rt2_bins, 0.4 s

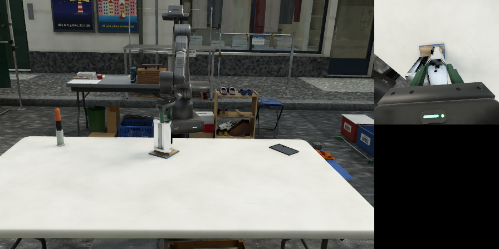R 504 -205 971, 0 0 -100, 69 -72 0, 54. Base. Camera 2241 -549 1518, -92 25 -31, 25 97 2

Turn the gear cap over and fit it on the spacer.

0 130 130 128 128 128 130 152 128 128 128
